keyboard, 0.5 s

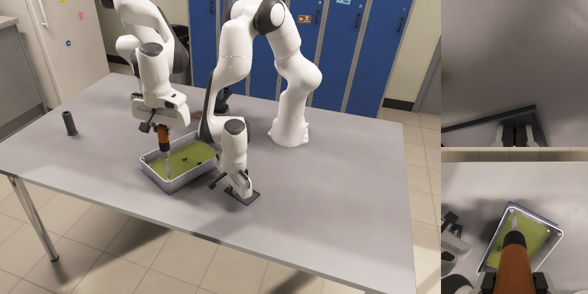R -200 616 934, 0 100 0, -93 0 37, 36. L 42 865 908, 0 100 0, -48 0 88, 3. Camera 880, 0 59 81, 100 1 0

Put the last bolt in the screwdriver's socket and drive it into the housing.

R> f10 x36 L> x2
